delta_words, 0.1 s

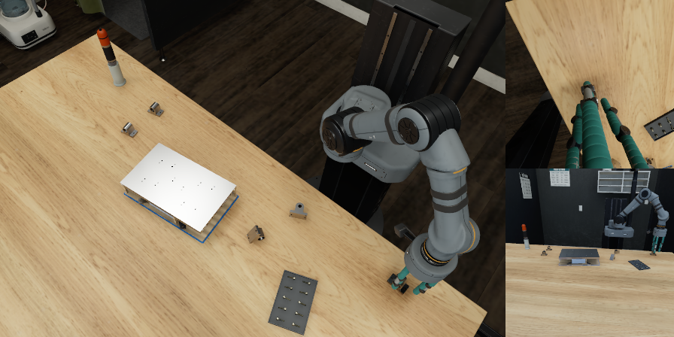R 403 1033 346, 0 100 0, -25 0 -97, 48. Base. Camera 1080, 0 83 56, 100 0 0

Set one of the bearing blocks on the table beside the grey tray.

R down 14 tipaway 0
